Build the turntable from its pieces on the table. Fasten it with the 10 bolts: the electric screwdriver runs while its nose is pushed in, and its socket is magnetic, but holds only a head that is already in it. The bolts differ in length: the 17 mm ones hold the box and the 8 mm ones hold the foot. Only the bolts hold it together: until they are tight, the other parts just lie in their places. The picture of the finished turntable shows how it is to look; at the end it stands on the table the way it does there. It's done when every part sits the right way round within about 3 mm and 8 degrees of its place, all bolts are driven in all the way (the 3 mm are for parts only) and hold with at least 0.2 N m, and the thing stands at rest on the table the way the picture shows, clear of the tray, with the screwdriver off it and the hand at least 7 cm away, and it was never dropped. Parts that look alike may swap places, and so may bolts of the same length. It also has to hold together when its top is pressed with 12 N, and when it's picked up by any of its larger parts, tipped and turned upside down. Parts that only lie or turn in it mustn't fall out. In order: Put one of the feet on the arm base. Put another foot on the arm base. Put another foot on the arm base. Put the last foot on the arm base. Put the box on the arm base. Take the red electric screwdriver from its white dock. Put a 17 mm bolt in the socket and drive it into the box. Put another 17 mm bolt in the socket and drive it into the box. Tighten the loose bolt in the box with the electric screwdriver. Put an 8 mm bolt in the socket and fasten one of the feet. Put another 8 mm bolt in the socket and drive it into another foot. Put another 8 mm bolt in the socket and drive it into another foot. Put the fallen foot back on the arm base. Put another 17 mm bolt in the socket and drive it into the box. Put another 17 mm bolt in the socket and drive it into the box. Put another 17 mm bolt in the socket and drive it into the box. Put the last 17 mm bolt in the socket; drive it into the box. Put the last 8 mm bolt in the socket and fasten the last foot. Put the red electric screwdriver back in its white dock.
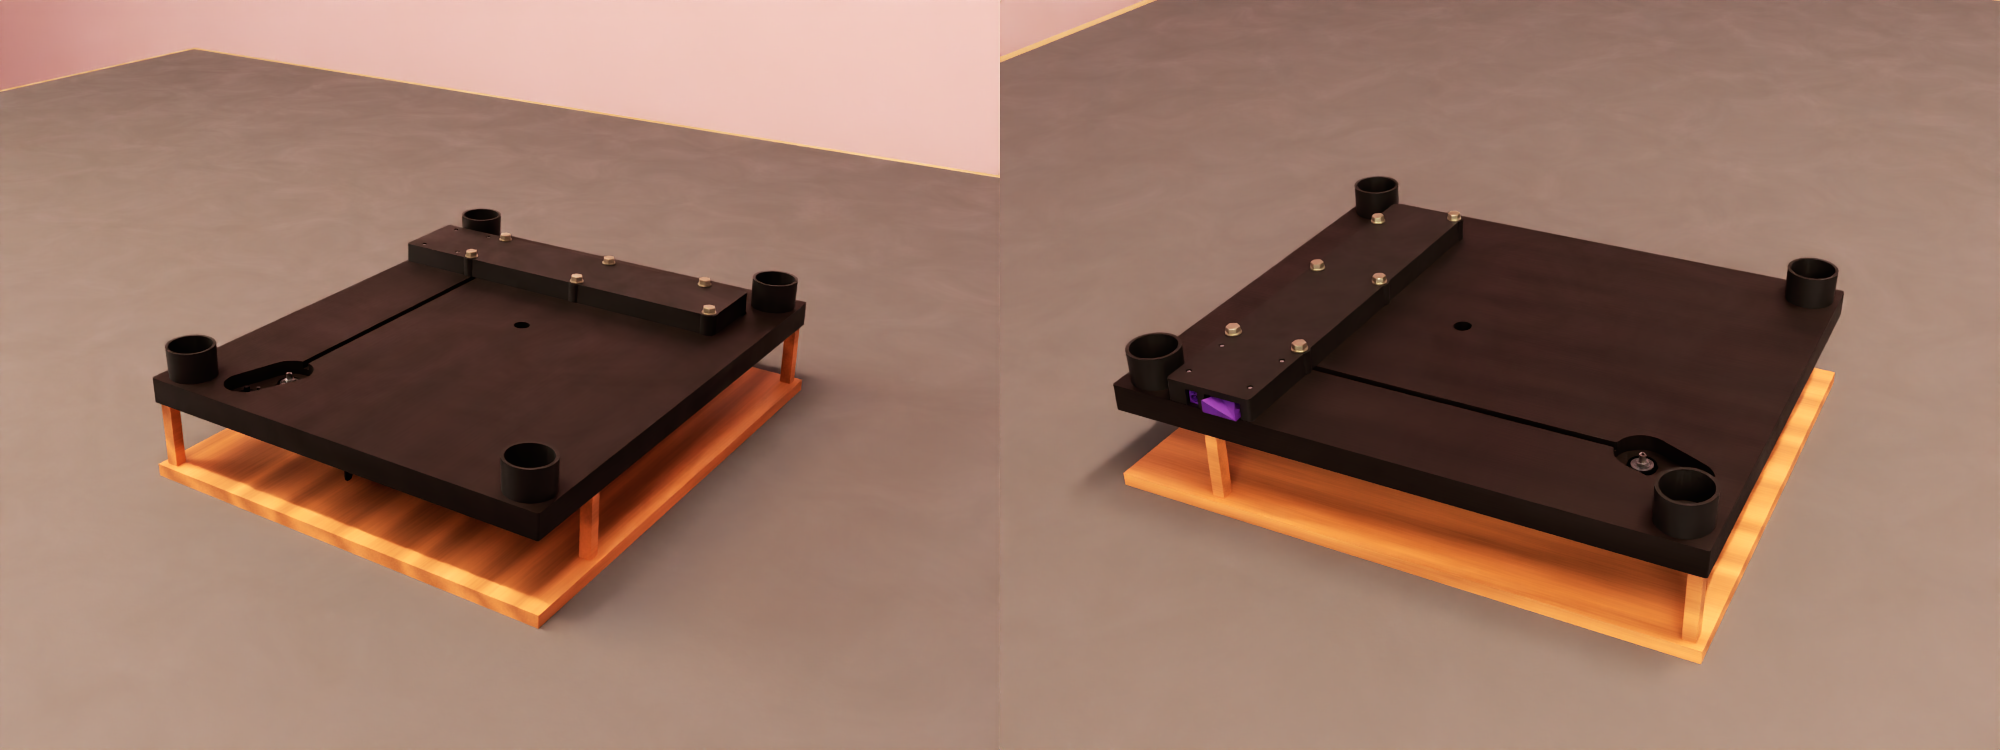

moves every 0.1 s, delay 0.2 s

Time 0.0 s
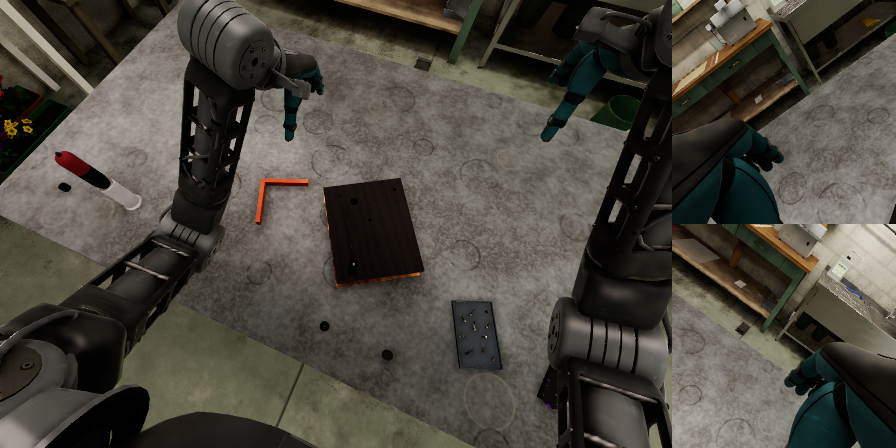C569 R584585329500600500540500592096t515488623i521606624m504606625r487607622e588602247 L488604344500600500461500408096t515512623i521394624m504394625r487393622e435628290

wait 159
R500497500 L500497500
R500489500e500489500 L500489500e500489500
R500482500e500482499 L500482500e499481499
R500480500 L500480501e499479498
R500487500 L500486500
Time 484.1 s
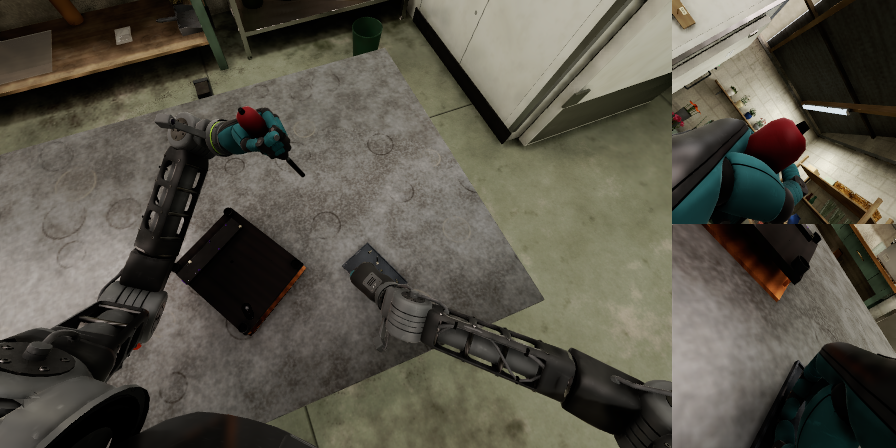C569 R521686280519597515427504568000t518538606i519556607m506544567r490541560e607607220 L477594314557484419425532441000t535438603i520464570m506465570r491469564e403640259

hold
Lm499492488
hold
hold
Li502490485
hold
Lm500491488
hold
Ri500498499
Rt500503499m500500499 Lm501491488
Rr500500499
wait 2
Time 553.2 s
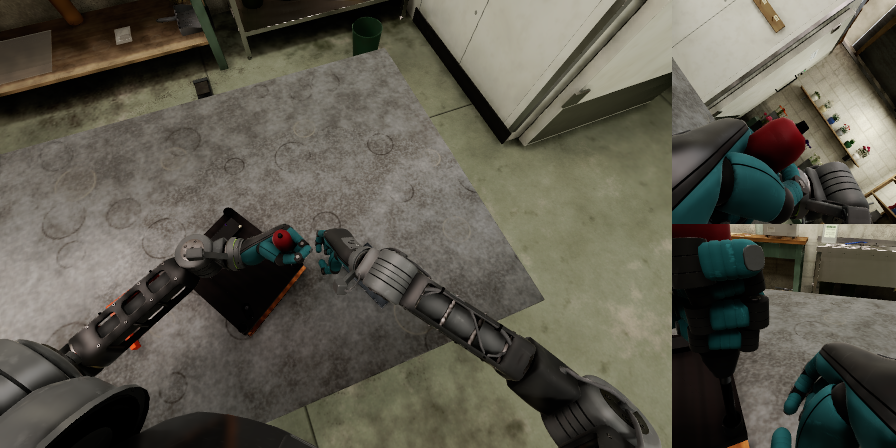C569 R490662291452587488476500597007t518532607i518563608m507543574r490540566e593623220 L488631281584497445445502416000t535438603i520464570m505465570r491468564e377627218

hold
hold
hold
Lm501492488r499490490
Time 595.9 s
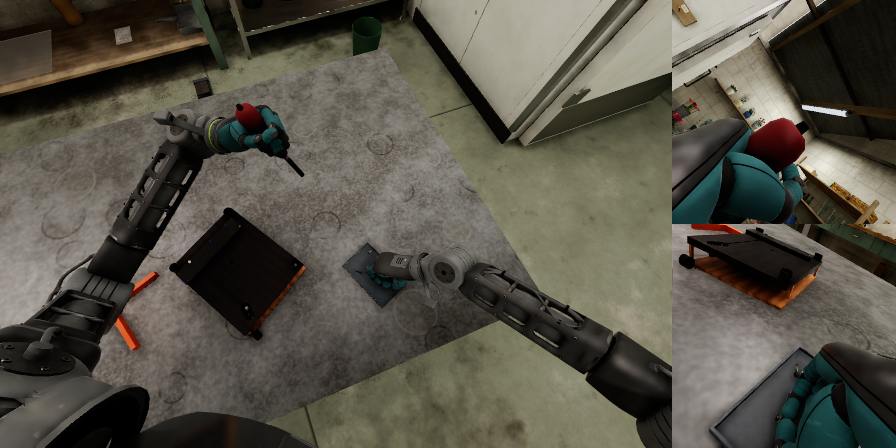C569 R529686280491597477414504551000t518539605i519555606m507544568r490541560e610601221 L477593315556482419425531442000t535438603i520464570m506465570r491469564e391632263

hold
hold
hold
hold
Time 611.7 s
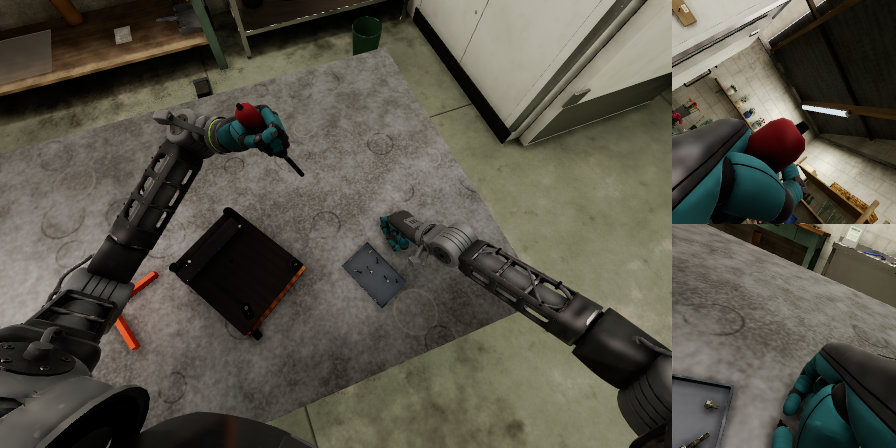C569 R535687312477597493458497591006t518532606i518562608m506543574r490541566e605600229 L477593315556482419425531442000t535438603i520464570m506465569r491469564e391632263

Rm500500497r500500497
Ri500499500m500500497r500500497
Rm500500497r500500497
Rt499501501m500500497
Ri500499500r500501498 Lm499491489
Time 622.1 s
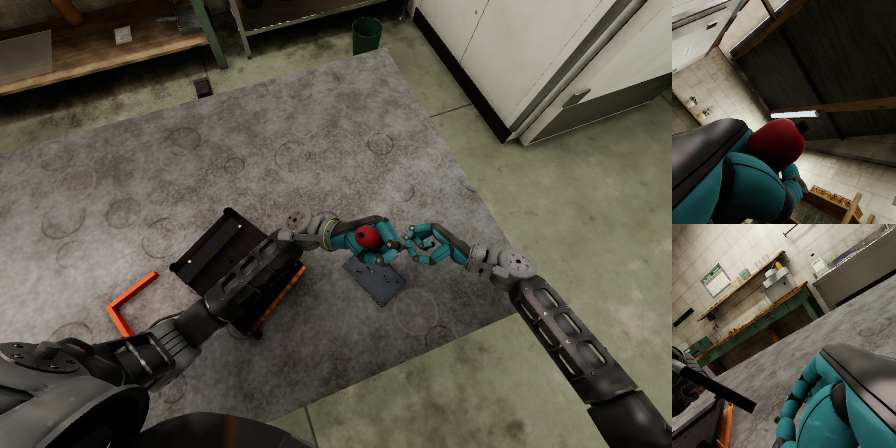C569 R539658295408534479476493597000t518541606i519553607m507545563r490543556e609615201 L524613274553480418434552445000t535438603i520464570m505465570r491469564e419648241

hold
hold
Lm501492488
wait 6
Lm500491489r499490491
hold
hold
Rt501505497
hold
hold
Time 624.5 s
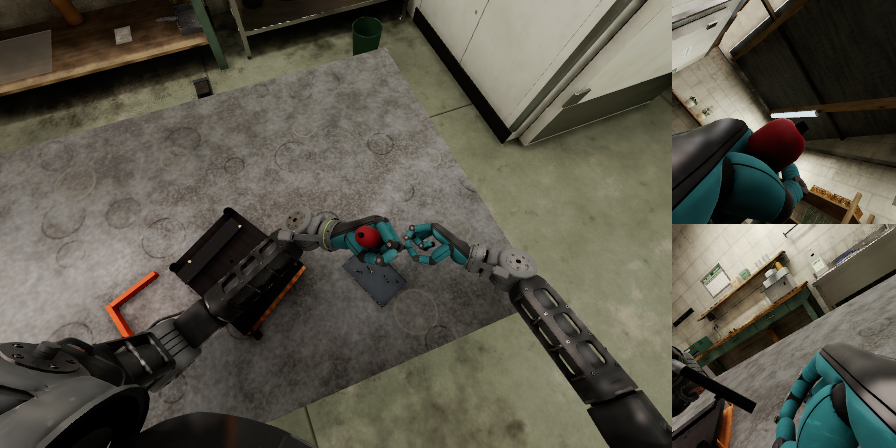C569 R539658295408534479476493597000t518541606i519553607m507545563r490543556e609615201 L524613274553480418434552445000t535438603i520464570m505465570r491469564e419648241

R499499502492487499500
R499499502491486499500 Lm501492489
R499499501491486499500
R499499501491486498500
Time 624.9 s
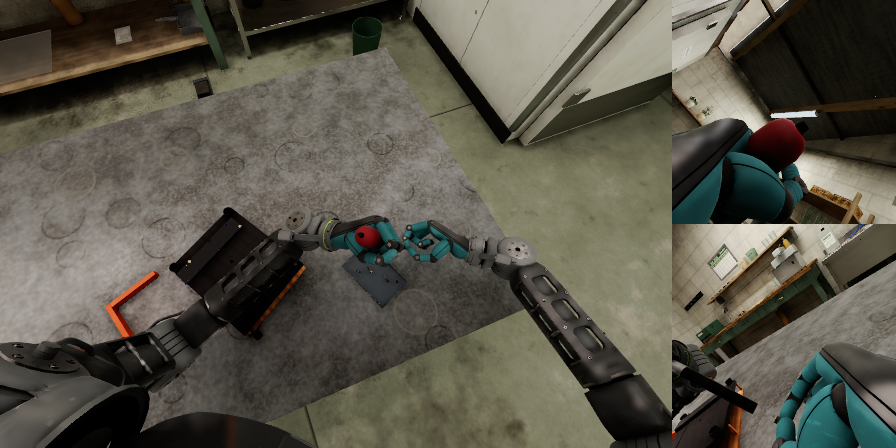C569 R539658295412532464463501593000t518541606i519553607m507545563r490543556e608614208 L524613274553480418435552445000t535438603i520464570m505465570r491469564e419648241

R498499501491485498500
R497499501491485499500
R497499500491486499500
R498499500490486498500t501506496
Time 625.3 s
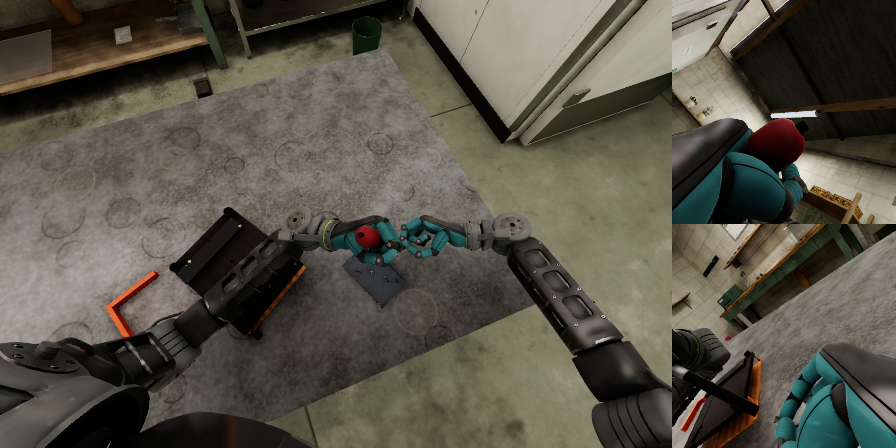C569 R539658295423528443444514582000t518541606i519553607m507545563r490543556e603612220 L524612274553480418435552445000t535438603i520464570m506465570r491469564e419648241

R499499500491486498500
R498499501493487499500 Li501490486
R498499500494490499500
R499500499496494499500
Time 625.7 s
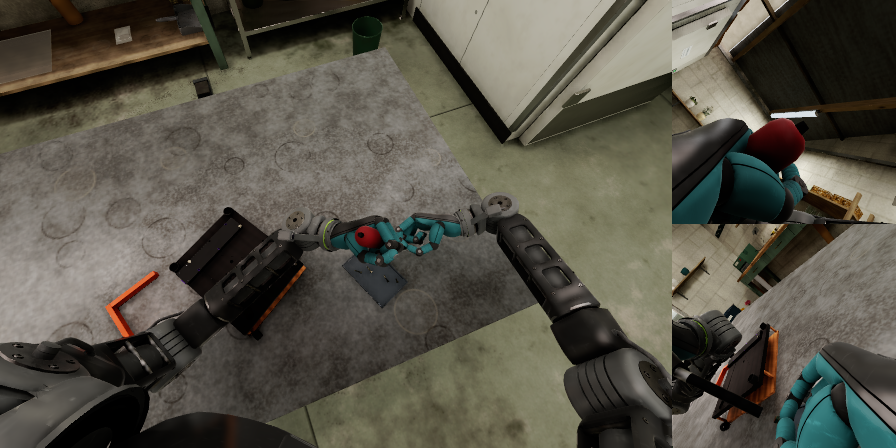C569 R539657294437520425429526566000t518541606i519553607m507545563r490543556e595610232 L524612274553480418434552445000t535438603i520464570m506465570r491469564e419648241

hold
hold
R500499501
Lm500492488
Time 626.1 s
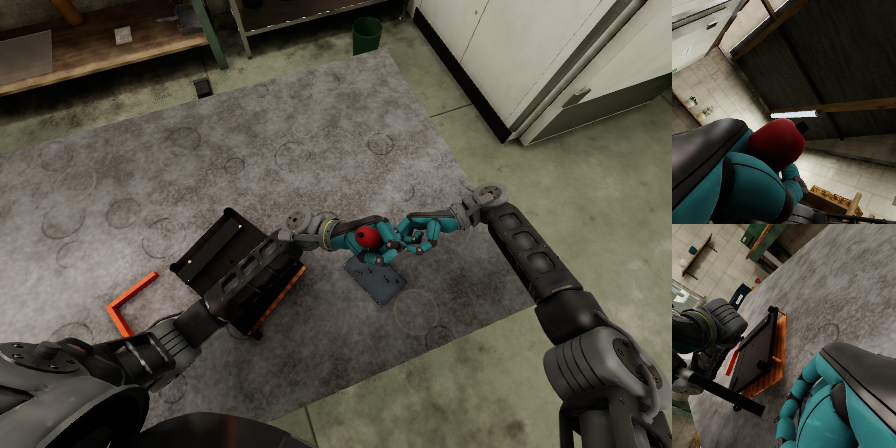C569 R538657293445515418424531557000t518541606i519553607m507545563r490543556e590610237 L524613274553480418434552445000t535438603i519464570m506465570r491469564e419648241

hold
hold
hold
Li502490486
hold
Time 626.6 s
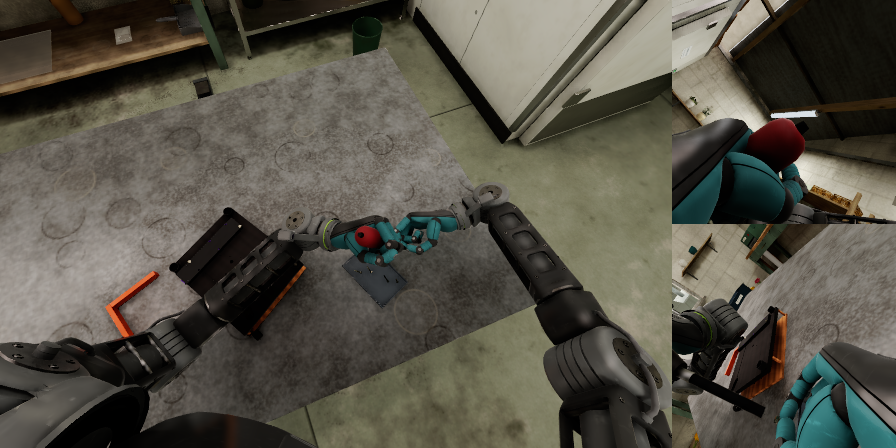C569 R538656293445516418424530557000t518541606i519553607m507545563r490543556e590610237 L524613274553480418434552445000t535438603i520464570m505465570r491469564e419648241

hold
Lm500491489
hold
hold
hold
hold
Ri500497498
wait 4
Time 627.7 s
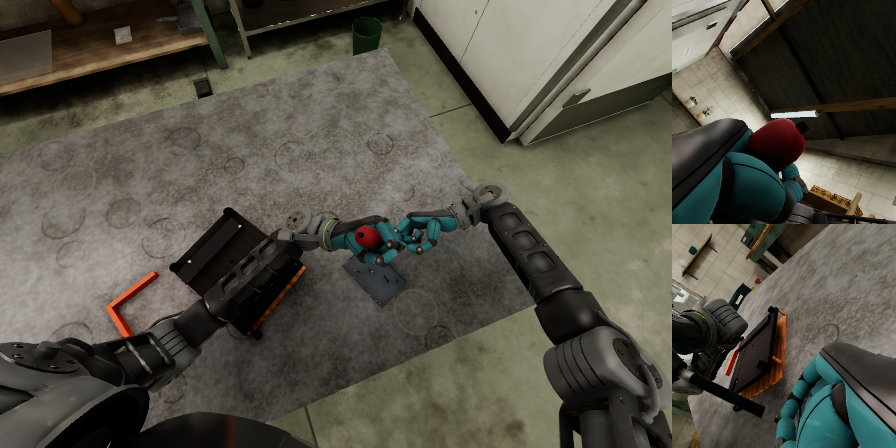C569 R538656293445516418424530557000t518541605i519553607m507545563r490543556e590610237 L524613274553480418434552445000t535438603i520464570m505465570r491469564e419648241

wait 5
R499496501
R498493502
R498493501
R499495500
R499498500
R499499500500501500500
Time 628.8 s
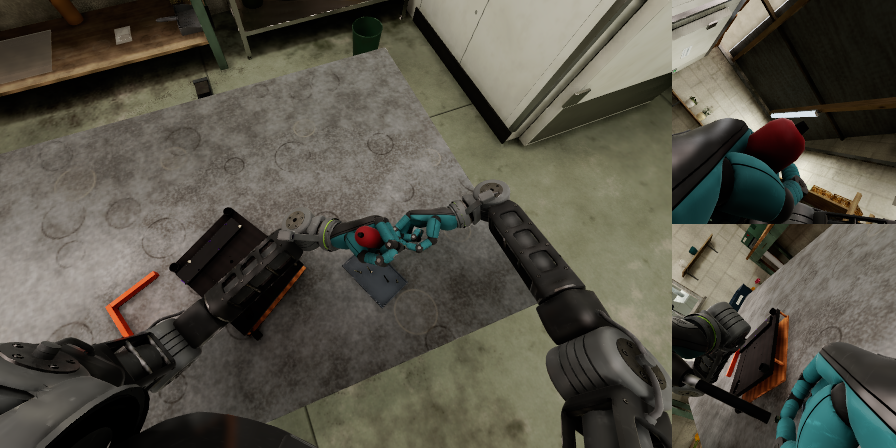C569 R538654294445516418424530557000t518541605i519553607m507545563r490543556e591609237 L524612274553480418434552445000t535438603i520464570m505465570r491469564e419648241

hold
hold
R500499500
hold
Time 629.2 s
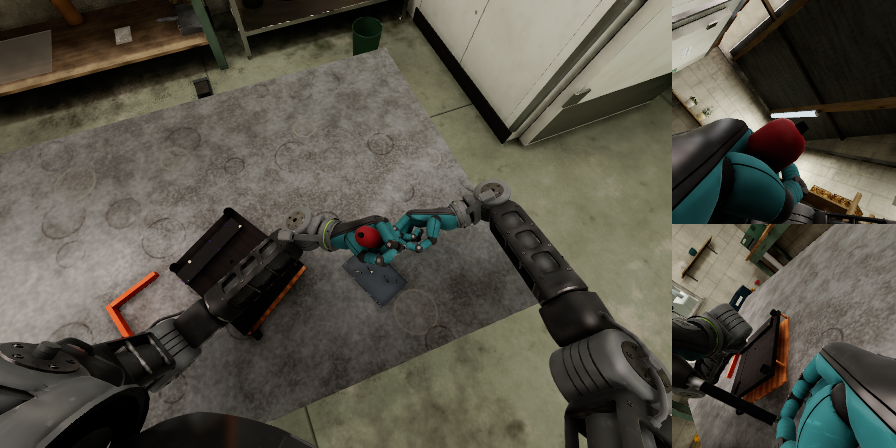C569 R537654294444516418424530558000t518541605i519553607m507545563r490543556e592609237 L524613274553480418434552445000t535438603i520464570m505465570r491469564e419648241

hold
R500499500
hold
hold
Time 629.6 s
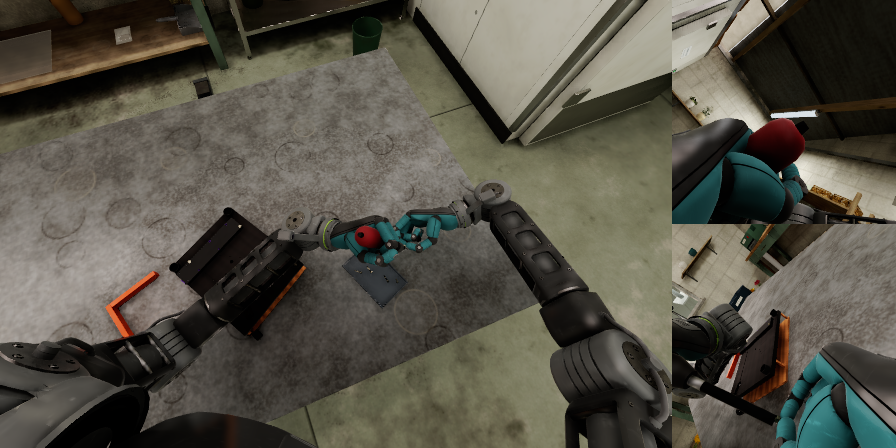C569 R537653294444516418424530558000t518541605i519554607m507545563r490543556e592609236 L524612274553480418434552445000t535438603i520464570m505465570r491469564e419648241

R499500501
R498501501
R499500500e501496502
R501499499
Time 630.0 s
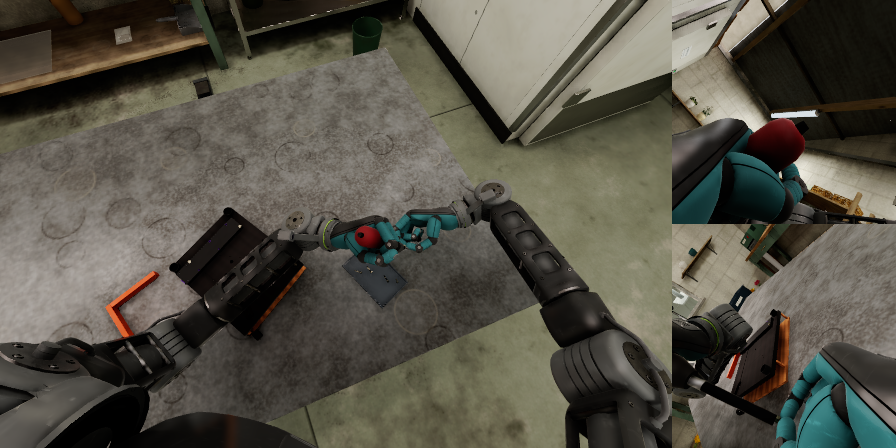C569 R537653294444516418424530558000t518541605i519554607m507545563r490543556e592609236 L524612274553480418435552445000t535438603i520464570m505465570r491469564e419648241

R501499500 Li501490486r499489491
R499500500
R499499499
Rt502506496
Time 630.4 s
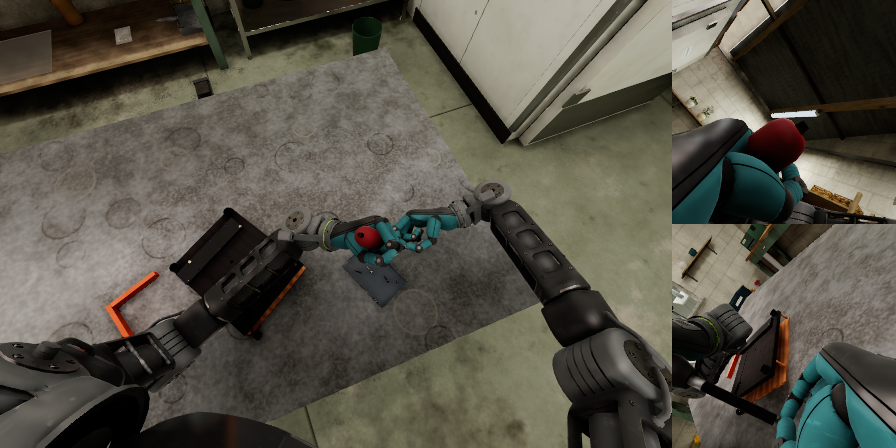C569 R537654294444516418424530558000t518541605i519554607m507545563r490543556e592608237 L524613274553480418435552445000t535438603i520464570m505465570r491469564e418648241

Ri501497499
R499500500
hold
R499500499
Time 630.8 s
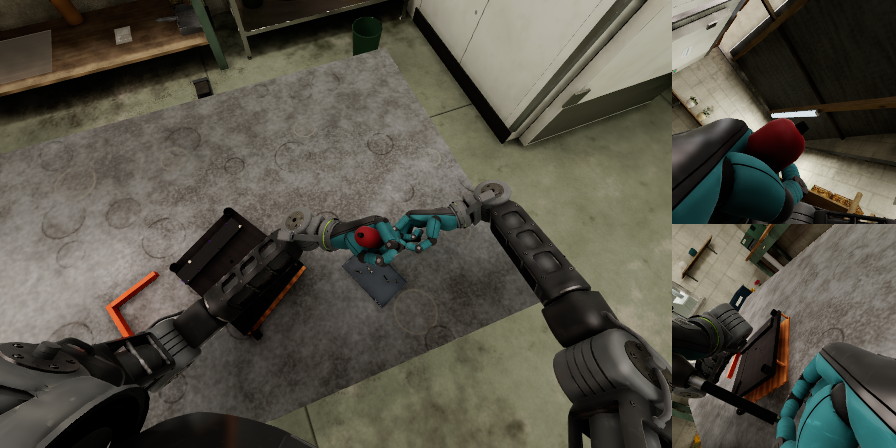C569 R537653293444516418424530558000t518541605i519554607m507545563r490543556e593608237 L524613274553480418434552445000t535438603i519464570m505465570r491468564e418648241

Lm500492488
Ri500496499 Li502490486
R499500500
hold
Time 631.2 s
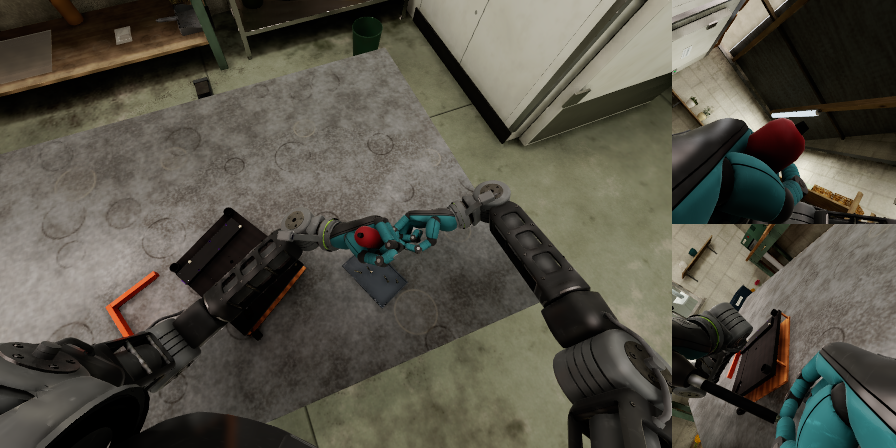C569 R537654293444516418424530558000t518541605i520554607m507545563r490543556e593608236 L524613274553480418434552445000t535438603i519464570m505465570r491468564e418648241

hold
hold
hold
hold
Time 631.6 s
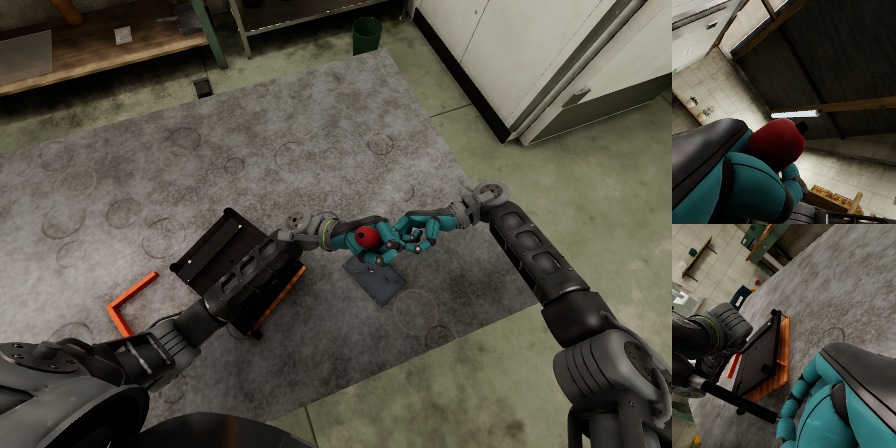C569 R537654293444516418424530558000t518541605i519553607m507545563r490543556e593608236 L524613274553480418434552445000t535438603i520464570m505465570r491468564e418648241

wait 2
R501499500502504500500 Lr500490491
R501499500505509501500
R502499499507512502500
R502499499508513503500
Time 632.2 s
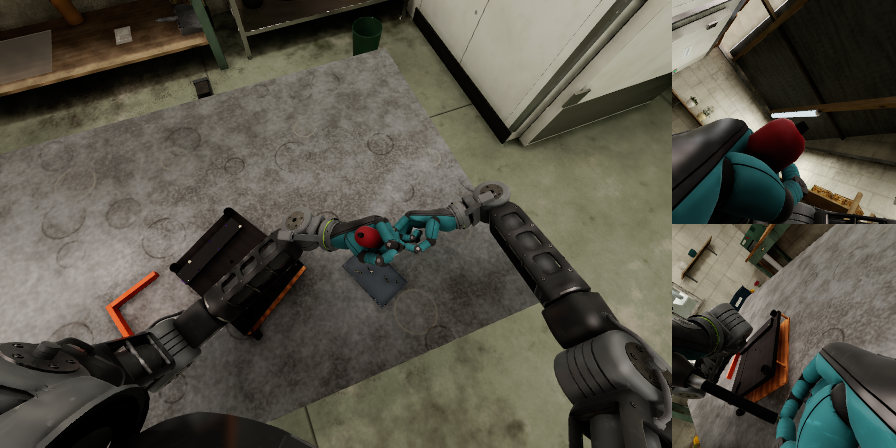C569 R537654293443516420425530560000t518541605i519553607m507545563r490543556e594608235 L524613274553480418434552445000t535438603i520464570m505465569r491468564e418648241

R501499499508513503500
R500499499507513502500
R501499499507513502500
R501500499507513503500 Lr499490490
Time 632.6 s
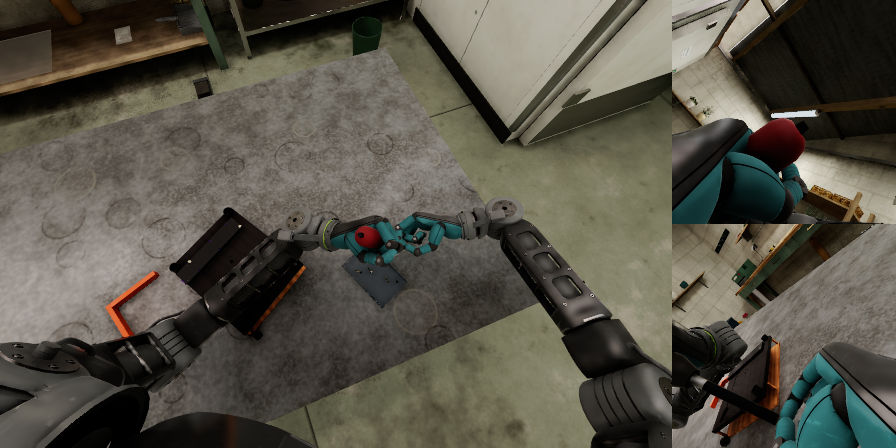C569 R537654294428522434437520575000t518541605i519553608m507545563r490543556e601610224 L524613274553480418435552445000t535438603i520464570m505465569r491468564e419648241

R501500499508513503500
R500500500508513502500
R500500500507512502500
R501500499507512503500
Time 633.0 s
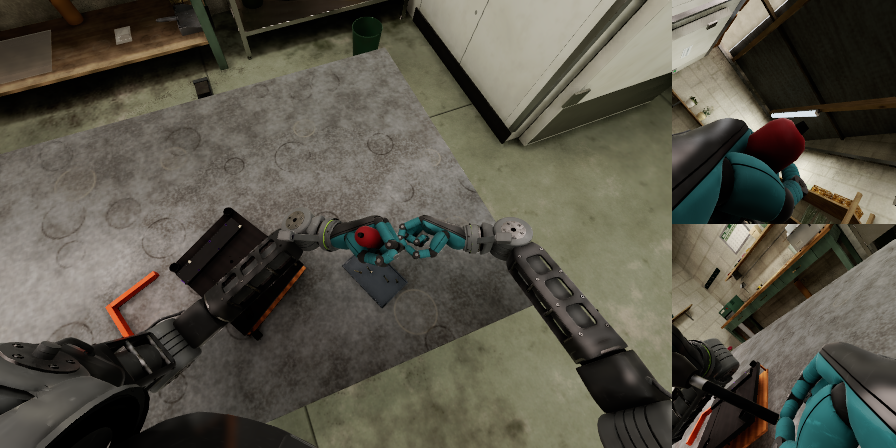C569 R536654294417526451452508587000t518541605i519553608m507545563r490543556e606613213 L524613274553480418434552445000t535438603i520464570m505465569r491469564e418648241

R501500499507513503500 Lm500491489
R500500499507513503500t501506496e498512474 Lr499490491
R500501499507513502500
R500501498507513502500e492517473
